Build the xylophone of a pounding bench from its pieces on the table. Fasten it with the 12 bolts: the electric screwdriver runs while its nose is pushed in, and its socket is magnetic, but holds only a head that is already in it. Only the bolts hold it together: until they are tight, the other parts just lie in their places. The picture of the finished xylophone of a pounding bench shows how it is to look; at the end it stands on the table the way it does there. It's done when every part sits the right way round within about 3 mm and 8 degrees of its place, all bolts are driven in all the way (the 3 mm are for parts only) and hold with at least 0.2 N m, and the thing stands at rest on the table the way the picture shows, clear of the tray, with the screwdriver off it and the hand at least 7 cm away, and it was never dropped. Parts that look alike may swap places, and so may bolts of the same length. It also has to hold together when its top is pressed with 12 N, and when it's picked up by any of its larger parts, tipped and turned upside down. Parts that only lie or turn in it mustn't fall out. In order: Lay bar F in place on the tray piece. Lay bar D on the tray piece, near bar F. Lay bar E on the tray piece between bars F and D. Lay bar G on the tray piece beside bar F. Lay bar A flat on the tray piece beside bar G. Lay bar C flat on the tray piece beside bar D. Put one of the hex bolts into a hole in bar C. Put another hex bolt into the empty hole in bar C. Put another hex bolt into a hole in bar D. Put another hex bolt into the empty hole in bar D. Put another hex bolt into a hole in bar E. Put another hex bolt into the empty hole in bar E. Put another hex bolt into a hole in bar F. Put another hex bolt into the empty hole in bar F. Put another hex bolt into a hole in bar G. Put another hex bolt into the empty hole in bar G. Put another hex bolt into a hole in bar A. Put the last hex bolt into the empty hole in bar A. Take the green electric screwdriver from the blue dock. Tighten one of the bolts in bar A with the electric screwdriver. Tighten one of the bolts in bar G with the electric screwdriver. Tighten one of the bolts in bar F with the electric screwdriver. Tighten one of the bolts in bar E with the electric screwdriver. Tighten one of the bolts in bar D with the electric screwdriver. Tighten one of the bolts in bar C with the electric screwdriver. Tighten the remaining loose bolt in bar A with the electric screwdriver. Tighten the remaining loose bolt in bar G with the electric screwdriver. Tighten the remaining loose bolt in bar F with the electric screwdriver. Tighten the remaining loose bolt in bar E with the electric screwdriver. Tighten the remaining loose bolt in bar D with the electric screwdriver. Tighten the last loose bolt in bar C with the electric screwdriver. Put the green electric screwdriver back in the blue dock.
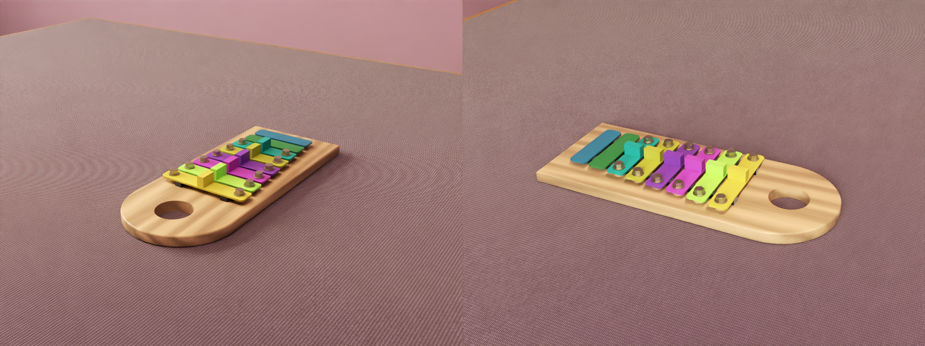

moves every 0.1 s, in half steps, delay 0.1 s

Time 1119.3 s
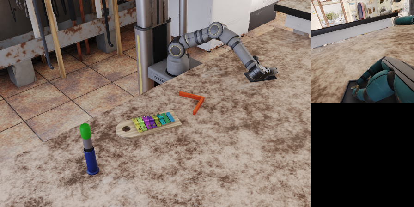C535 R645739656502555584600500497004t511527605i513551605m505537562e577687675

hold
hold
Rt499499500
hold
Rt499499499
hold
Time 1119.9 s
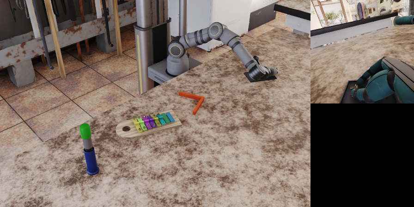C535 R646739656502555584600500497005t512526605i513551605m505537562e577687675

Rt499500499
Rt499500500
hold
Rt499501500
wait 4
Rt499501500
hold
Rt500502500
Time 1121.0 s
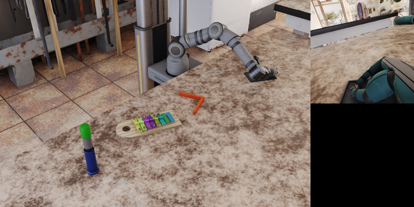C535 R646739656502555584600500497005t513526604i513551605m505537562e577687675

hold
hold
hold
Rt499500500
hold
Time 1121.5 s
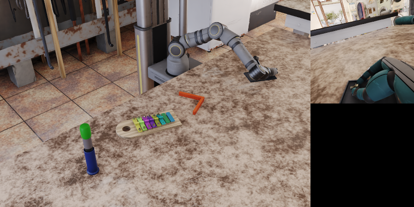C535 R646739656502555584600500497003t513528604i513551605m505537562e577687675

Rt499499500
hold
hold
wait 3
Rt500499501
R498498499501502498500
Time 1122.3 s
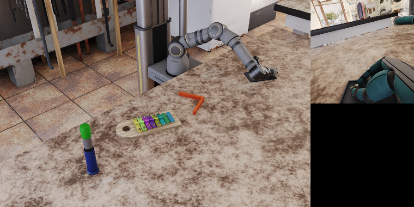C535 R646739656502555584600500497004t513528604i513551605m505537562e577687675

hold
Rt499499500
R498500499500500500500
Rt500500499
hold
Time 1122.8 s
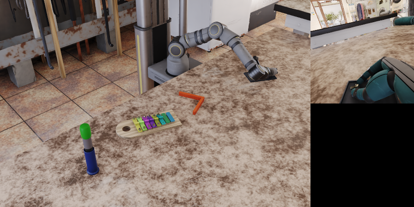C535 R646739656503554584600500497005t513527605i513551605m505537562e577687675

R496500500
R493498500500508500500
R490496501500518500500
R490496501500520500500
hold
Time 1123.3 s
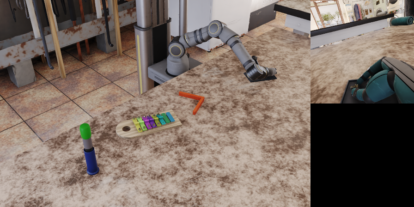C535 R645739656509555583599500490004t513527604i513551605m505537562e575684678

R497500501
R503502499
hold
hold
hold
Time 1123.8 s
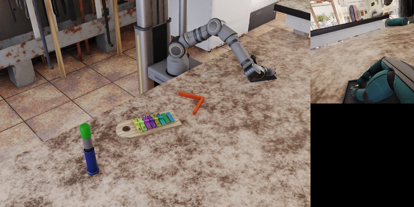C535 R645739656511555583599500487005t513527604i513551605m505537562e575683678

hold
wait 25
R500500500501498498500
R501502498501490491500
R501502498499484486500e511524486
R501502498498486487500
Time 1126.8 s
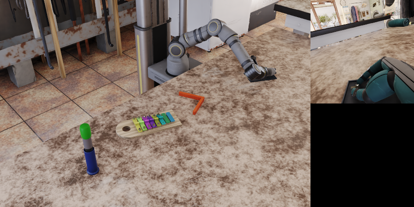C535 R645739656509554584600496491005t514527604i513551605m505537562e576685677

hold
Rt498500500
Rt497500500
hold
Rt498503500i500497500
Rt498504500i500495500
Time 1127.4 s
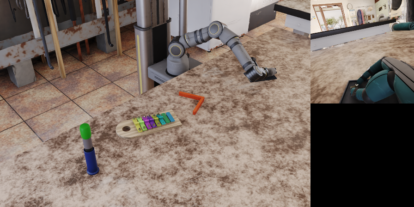C535 R645739656508554584600493495005t514527604i513551605m505537562e577686676

Rt498505500i500495500
Rt498501499i500498499
Rt498501499m500500499
hold
hold
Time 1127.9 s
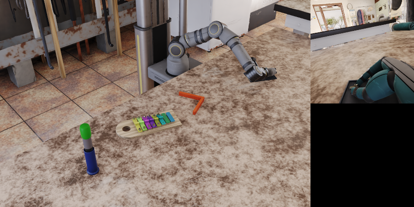C535 R645739656508554584600493495002t515528604i513549605m505537562e577686676

Rm500500499
hold
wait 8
Rt499500500i500499500
Rt500499500i500501500
hold
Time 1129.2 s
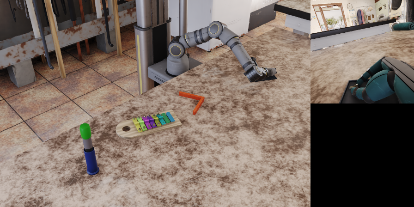C535 R645739656508554584600493495002t515528604i513549605m505537561e577686676

Rt500498500i500502500
hold
hold
Rt499498500
hold
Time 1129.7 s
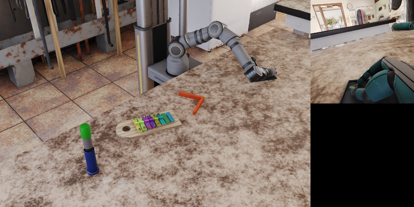C535 R645739656508554584600493495004t515527604i513551605m505537561e577686676

hold
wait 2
Rt499499501
Rt498499501
R501498498501492503500
R503496499500482512500
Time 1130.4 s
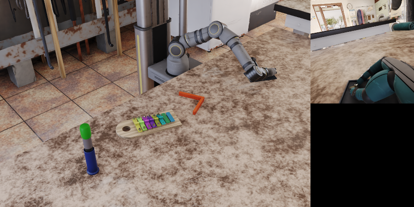C535 R645739656508554584600493495005t515526605i513551605m505537561e577686676

R503498499501478514500
hold
R500498500i500501500
Rt500501500
Rt500501499
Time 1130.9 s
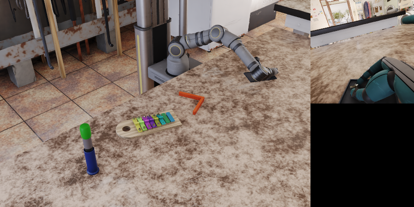C535 R645739656496554584600500505005t514527604i513552605m505537561e578690673

Rm500500501
hold
Rt499499500
Rm500500501
hold
hold
hold
Ri500501500
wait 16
R500500500500500496500t500501500i500499500
R499500502500500488500i500498500m500500499
R499500502501500487500
Rm500500498
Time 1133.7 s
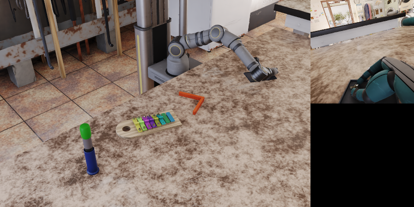C535 R645739656497554584600496505005t513527604i513551605m505537562e578690673

R500502500500500496500t499500500i499500500m500500501
hold
Ri500501500
Rt498500501
Rt498504500i501495500
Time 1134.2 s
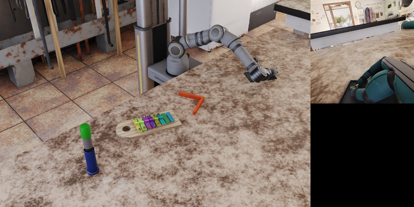C535 R645739656499554584600493505005t514527604i513551605m505537562e578690673

hold
Rt498506500i500495500
Rt498502499i500498499
Rm500499499
Rm500499498
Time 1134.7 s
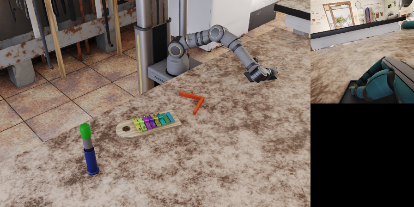C535 R645739656499554584600493505002t515529605i513549606m505537562e578690673

R498500499
hold
hold
hold
hold
hold
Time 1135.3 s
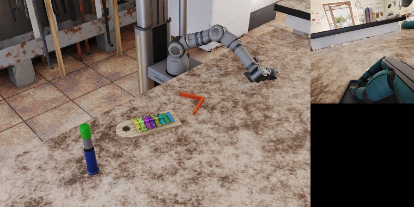C535 R645739656499554584600493505001t514529604i513549605m506536561e578690673

hold
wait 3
Rt499501500i500499500
Rt499500500i500499500
Rt500499500i500501500
Rt500498500i500501500
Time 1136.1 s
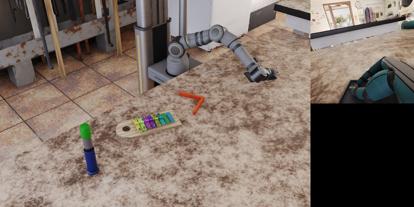C535 R645739656499554584600493505001t515529604i513549606m506536561e578690673

hold
hold
hold
hold
Rt499499500
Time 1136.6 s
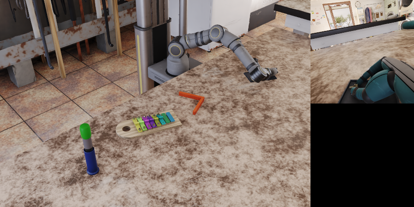C535 R645739656499554584600493505003t515527604i513550606m506536561e578690673

hold
R502498501500490504500
R503496502500480512500
R502496501499478513500
Rt499500500i500501500m500500501
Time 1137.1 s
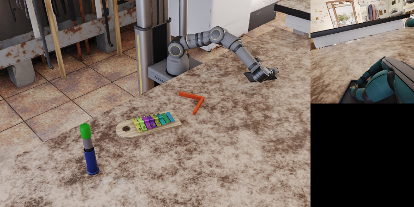C535 R646739657490554583599498513004t514527604i513550606m506536561e579694671

hold
hold
Rt499500500m500500501
hold
R500500500
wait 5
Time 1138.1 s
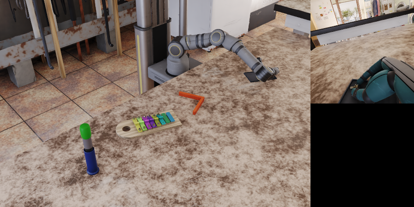C535 R646739657487554583599500516004t513527604i513551606m506536562e579695670

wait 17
R497500501
R496498500500506500500
R491498499500516500500
R489496498500520500500
hold
R496498500
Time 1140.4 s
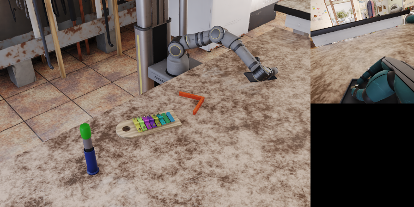C535 R645739657494554584600500507004t513527604i513551606m506536562e578690673

R500500500
R503502499
hold
hold
hold
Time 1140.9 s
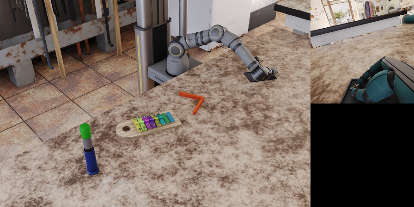C535 R645739657494554584600500507004t513527604i513551606m506536562e578690673

hold
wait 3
Rt499500501
hold
hold
hold
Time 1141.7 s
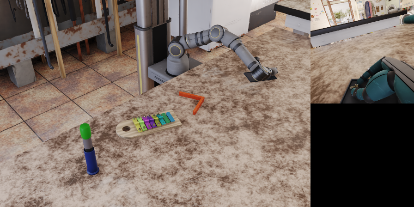C535 R645739656494554584600500507004t513527605i513551606m506536562e578690673

hold
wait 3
Rt498499499
hold
hold
hold
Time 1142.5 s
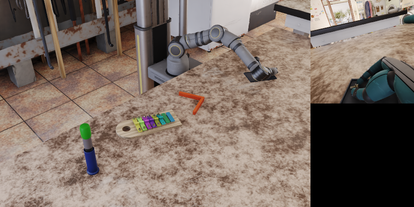C535 R645739657494554584600500507004t513527604i513551606m506536562e578690673

hold
Rt498500500
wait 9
Rt498500501
R503498499500490500500
R504498500500478500500
R504500500501476494500t498500500
R500502500501482487500
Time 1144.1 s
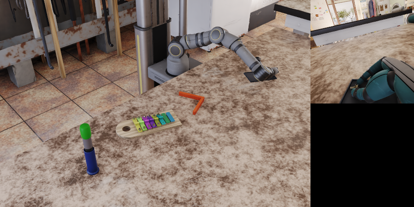C535 R645739657487554583599500515004t513527605i513551606m506536562e578694671

R498502499502492485500
Rt497500499
hold
hold
hold
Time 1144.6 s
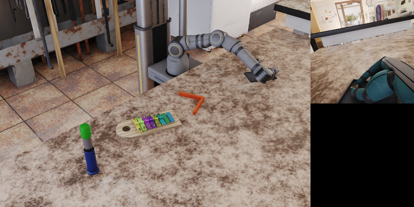C535 R645739657488554583598493519004t514527604i513551606m506536562e578696669

Rt498504500i500495500
Rt499505500i501494500
Rt499505500i501493500
R500502500t499502499i501497499
Rm500500499
hold
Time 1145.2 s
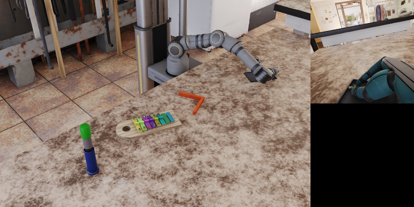C535 R645739657488554583598493519000t514529605i514547606m506536562e578696669

Rm500500498
Ri500498499
hold
hold
hold
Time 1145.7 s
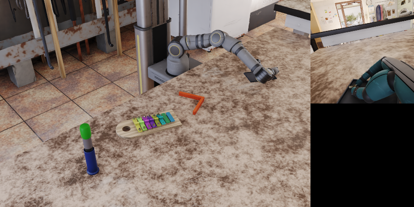C535 R645739657488554583598493519001t514528604i514547605m506536560e578696669

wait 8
R500496500498500499500
R500492500489502498500
R499488502478502498500i500499500
R498486503468504499500e499458544
R499484506459504499500
